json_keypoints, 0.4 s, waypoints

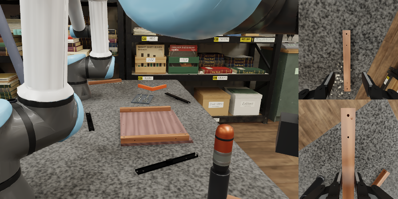R 547 -648 170, 0 -1 -100, -55 -84 0, 25. L 181 768 103, 1 0 -100, -37 93 0, 62. Camera 337 -841 379, 9 95 -30, 100 -9 1
{"right": {"points": [546.9, -647.7, 289.7, 559.2, -629.7, 169.6, 534.7, -667.0, 169.7]}, "left": {"points": [179.5, 767.1, 223.0, 165.4, 805.9, 103.0, 195.7, 729.3, 103.0]}}

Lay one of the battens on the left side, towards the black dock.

{"right": {"points": [537.6, -608.4, 376.9, 544.9, -593.4, 256.8, 528.2, -624.1, 257.0]}, "left": {"points": [179.4, 767.3, 222.9, 165.3, 806.0, 103.0, 195.6, 729.4, 102.9]}}
